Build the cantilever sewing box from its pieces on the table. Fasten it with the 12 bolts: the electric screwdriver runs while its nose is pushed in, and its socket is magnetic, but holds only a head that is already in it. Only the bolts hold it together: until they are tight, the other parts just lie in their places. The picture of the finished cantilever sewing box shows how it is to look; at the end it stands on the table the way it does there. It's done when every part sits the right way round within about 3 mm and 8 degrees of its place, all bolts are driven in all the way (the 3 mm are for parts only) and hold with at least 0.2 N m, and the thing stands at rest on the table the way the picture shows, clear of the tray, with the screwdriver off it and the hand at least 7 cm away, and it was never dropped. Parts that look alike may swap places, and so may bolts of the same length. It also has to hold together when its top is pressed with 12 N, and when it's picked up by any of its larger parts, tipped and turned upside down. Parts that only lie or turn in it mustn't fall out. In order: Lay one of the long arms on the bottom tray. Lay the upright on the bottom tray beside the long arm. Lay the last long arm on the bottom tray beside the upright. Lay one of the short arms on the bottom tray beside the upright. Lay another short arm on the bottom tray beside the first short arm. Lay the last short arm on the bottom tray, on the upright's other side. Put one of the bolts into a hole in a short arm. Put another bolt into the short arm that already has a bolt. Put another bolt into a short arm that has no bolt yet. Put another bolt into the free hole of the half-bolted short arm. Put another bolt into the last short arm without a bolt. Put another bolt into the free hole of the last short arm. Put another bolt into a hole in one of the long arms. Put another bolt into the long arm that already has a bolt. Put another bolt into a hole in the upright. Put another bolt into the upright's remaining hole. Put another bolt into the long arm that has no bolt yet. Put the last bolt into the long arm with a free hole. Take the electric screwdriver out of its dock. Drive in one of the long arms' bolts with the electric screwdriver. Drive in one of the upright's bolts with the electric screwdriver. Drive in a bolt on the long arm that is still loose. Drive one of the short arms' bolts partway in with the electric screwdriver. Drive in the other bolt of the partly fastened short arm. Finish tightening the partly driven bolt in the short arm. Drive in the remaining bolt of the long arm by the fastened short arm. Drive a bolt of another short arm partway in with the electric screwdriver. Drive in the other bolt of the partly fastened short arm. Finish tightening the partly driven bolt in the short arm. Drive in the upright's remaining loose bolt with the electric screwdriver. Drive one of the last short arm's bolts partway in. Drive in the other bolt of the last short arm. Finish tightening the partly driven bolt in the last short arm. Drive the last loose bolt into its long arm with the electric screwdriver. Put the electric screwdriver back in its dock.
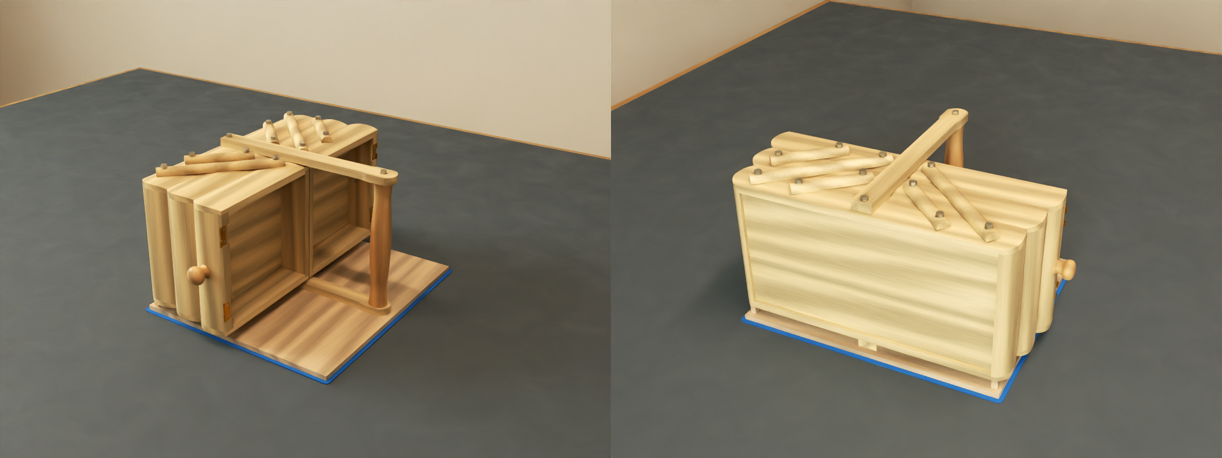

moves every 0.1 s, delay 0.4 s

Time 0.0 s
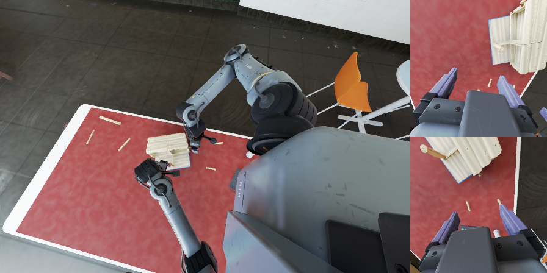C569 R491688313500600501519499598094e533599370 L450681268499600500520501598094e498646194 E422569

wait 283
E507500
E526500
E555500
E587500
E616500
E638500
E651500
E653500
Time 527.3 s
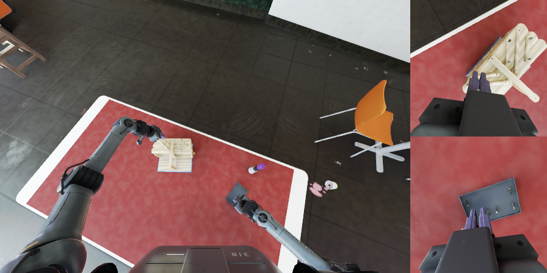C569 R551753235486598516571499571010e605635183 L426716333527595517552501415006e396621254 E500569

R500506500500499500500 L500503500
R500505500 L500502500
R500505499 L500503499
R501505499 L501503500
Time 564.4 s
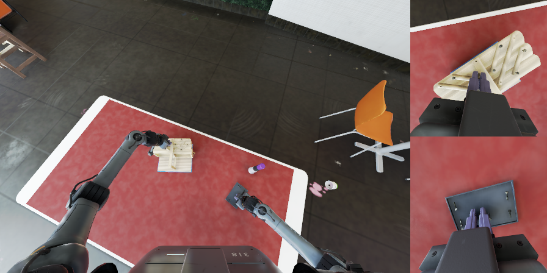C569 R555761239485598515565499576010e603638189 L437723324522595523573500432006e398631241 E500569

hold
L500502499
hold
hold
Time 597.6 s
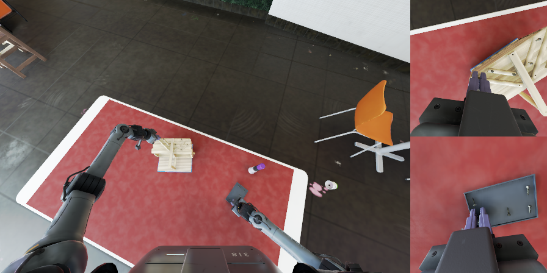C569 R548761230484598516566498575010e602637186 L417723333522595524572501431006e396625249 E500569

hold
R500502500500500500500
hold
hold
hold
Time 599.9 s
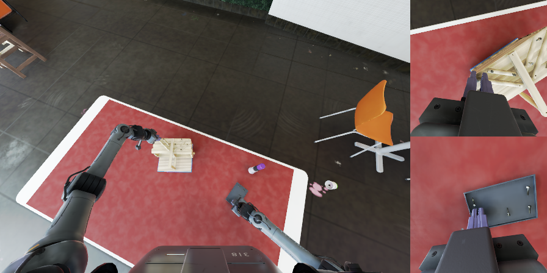C569 R548761230485598515565499576002e601638185 L417723333522595524572501431013e396625249 E500569

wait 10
R499501500
R499495500501501502500 L500495500501500500500
R498486502502503504500 L502488500502501499500
R496476509503508509500 L508481497503504498500
R493469520505514515500 L516476494506507497500e486503480
R493467531506520520500 L526474491509510495500
R494467538506523523500 L533475487511513493500
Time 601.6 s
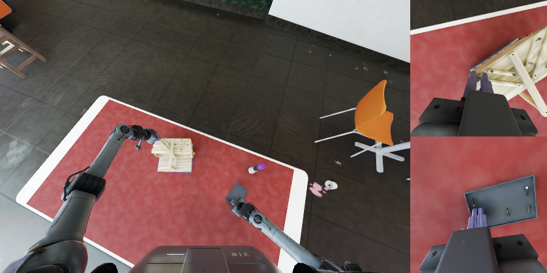C569 R548760231484597516566499575002e601637184 L417722333522594525572501431013e396625248 E500569

R494468545504524523500 L536474487512514492500
R493469548502524522500 L536472487512514492500
R490470546500523521500 L537472486512514493500
R488471543499522521500 L538473483512514493500
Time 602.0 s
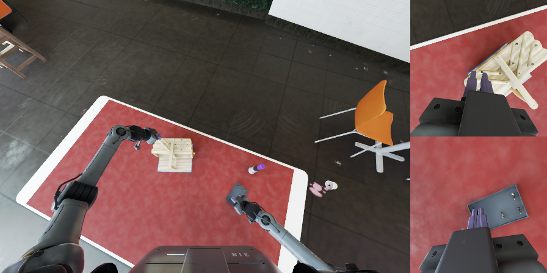C569 R545748239469591526579510561002e606632180 L424712331528591530565505425013e390626240 E500569

R485469542497521521500 L539473483513514492500
R483466542495520520500 L538473485513514492500
R480466543494520519500 L537473486512514492500
R479468542493519519500 L536473486512514492500
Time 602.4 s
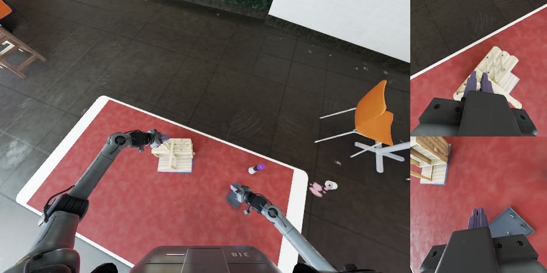C569 R541734259453577543588537530002e605633178 L440700326545581538549514414013e385627230 E500569

R479469538492518519500 L536473486512513493500
R480469536491517518500 L538473484512513493500
R478468533490517517500 L539473483512514492500
R475467532488517516500 L539473483512514492500
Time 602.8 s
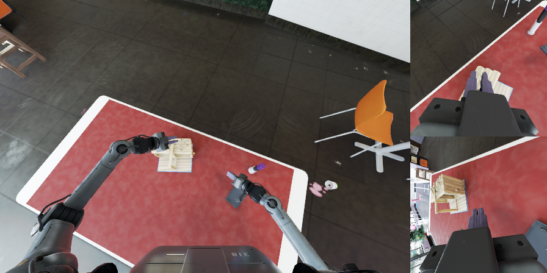C569 R533719277447565554577564500002e597637179 L457688319562567541532527409013e383627224 E500569

R474466530487516514500 L537474482511513493500
R474464528486516513500 L535475482511513493500
R473463523484516511500 L530481487509511494500
R472462518482516509500e465508519 L524489493507507496500
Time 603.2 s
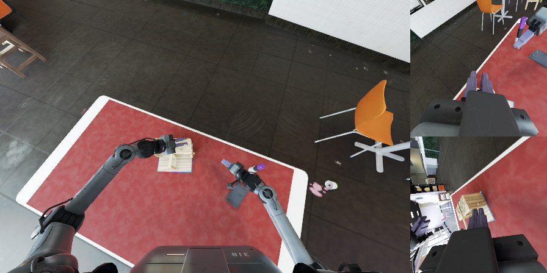C569 R523705293445558560553580471002e586643183 L474676312576552538517541410013e383628222 E500569

R475463514481516507500 L518497499504504498500
R479467510481515505500 L513504503502502499500
R484476507485511503500 L509506504
R489485504490507502500 L505505503
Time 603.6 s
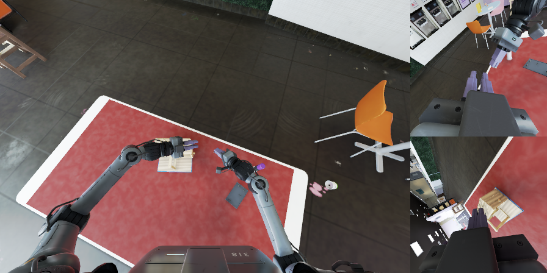C569 R511689306448561560527578443002e571648190 L489665306587539530505554416013e386631223 E500569

R495493502495504501500 L503504501
hold
L500500500
hold
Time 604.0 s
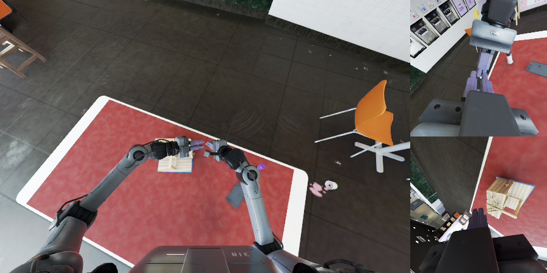C568 R502674311455573552506561421002e555650198 L496666306589536529503558418013e390633225 E500569

hold
hold
hold
hold
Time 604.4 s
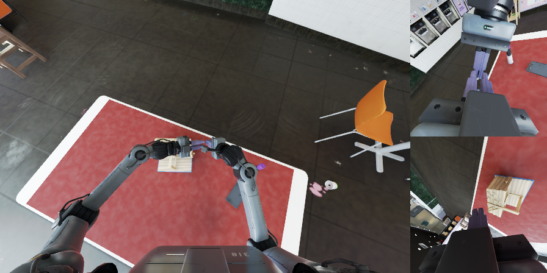C569 R501672311457575550503557418002e552650200 L497666307589536529503558418013e391633226 E500569

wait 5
L500501500
L501502501
L503504502
L506505503
L507506504
L505505503
L502503502
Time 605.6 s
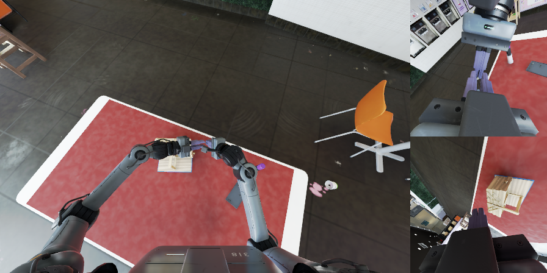C569 R500673311456575550503557418002e552650200 L497667307589536529503558418013e391633226 E500569

hold
hold
L500500500
hold
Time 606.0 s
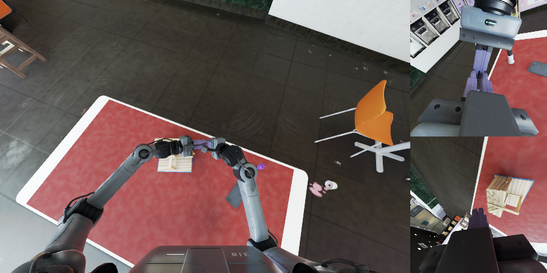C569 R501673311457575550503557418002e552650200 L499669308589536529503558418013e394635227 E500569

hold
hold
hold
hold
hold
hold
L500500500500500500487
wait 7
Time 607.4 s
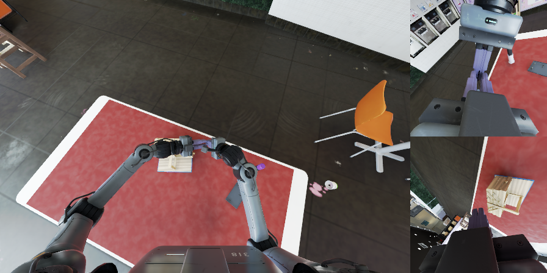C569 R500673311456575550503557418002e552650200 L499669308589536529503558418011e394635227 E500569

hold
hold
hold
hold
hold
R500500500500500500514
R500500500500500500508
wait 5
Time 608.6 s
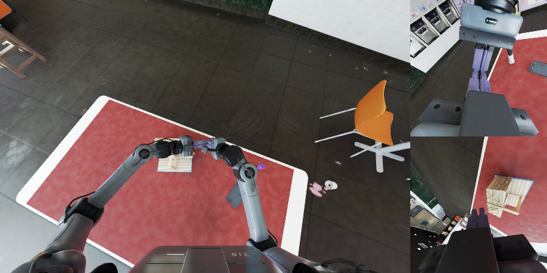C569 R500673311456575550503557418013e552650200 L499669308589536529503558418006e394635227 E500569

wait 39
R501501500
R504505501501499499500 L498498499
R508510500503497498500 L495497498499499500500
R513517493507493497500 L489499499497497501500
R516524485511488495500 L484504500495495503500
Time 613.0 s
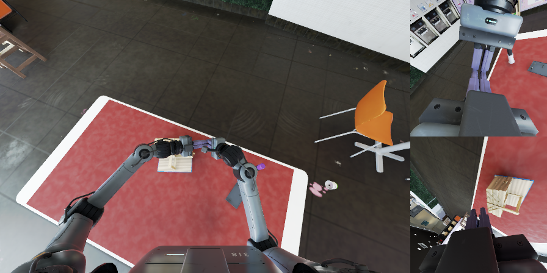C569 R501673311456575550503557418010e552650200 L499669308589536529503558418006e394635227 E500569

R516529477515484491500 L479509500493493504500
R515531472518480488500 L474514503491490505500
R514531467516479486500 L470519504489487506500
R514530465514480484500 L470522505488486507500
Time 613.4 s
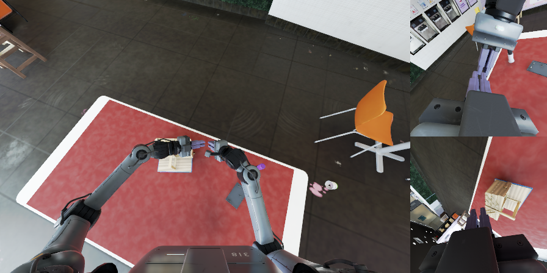C568 R505678309455572553512563423010e557650198 L495669308587538530505555417006e392634226 E500569

R513530465513479483500 L471523506488486508500
R513532465511478481500 L472523505488486508500
R514534466510478480500 L471523505488486507500
R514535465508478480500e528488496 L468523504488486507500
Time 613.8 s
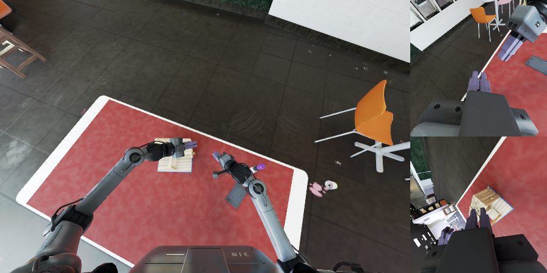C569 R511692296452568556544574449010e576647187 L484676309578550537515543411006e388632222 E500569

R514535466507477480500 L468523504487486508500
R515534466506476479500 L469523505487486508500
R515535465505475479500 L471523505488486507500
R515536463504474479500 L471523503488486507500
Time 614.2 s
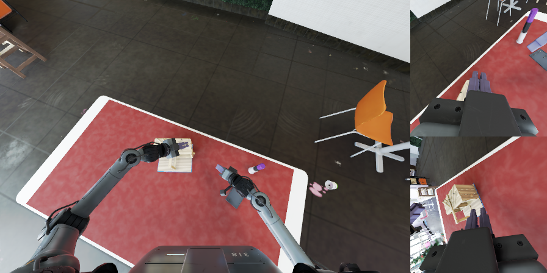C569 R518707280454572552576563481010e589641180 L471686311564565542531528409006e386631219 E500569

R516535463502474479500 L470522503488486507500
R517534463500473480500 L469521504488486508500
R517534462499472481500 L470521504487486508500
R518534462497472481500 L473520504488487507500
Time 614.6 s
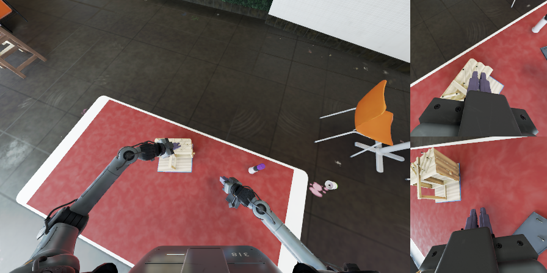C569 R525723265460581543592536518010e600637181 L457697312547579540548515413006e385630220 E500569

R516533465495473482500 L477519503490489506500
R513530471494476485500 L481519502492491505500
R510525480495483490500 L488516502495494503500
R506519488496490494500 L494512501497497502500
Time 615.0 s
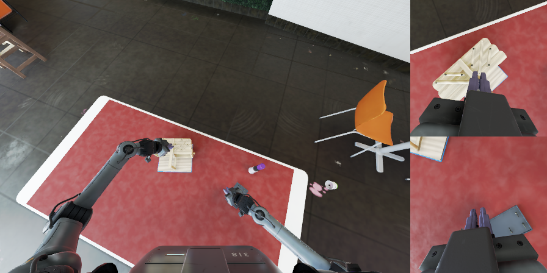C569 R533738248471591529583508556010e605635185 L444706314531590532564505424006e387631225 E500569

R503513494498496497500 L496507501
R500508499 L498503501
R500503500500500500500 L500501500
hold
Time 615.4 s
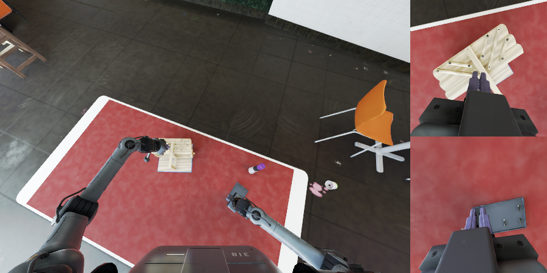C569 R539750237482597516562499579010e605637190 L437714314522594525573502431006e390632229 E500569

hold
hold
hold
hold
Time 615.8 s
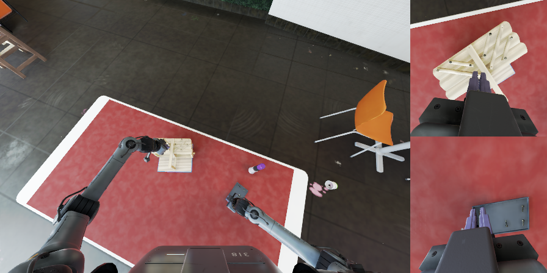C569 R540753236484598514560498580010e603638192 L436715315521594525573502432006e391632230 E500569

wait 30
R500502500500499500500 L500502500
R500504500500498500500 L501503501
R500505501500498500500 L502503501
R500505501500498500500 L501503501
R499505500 L500504500
R499505500500499500500 L501504500
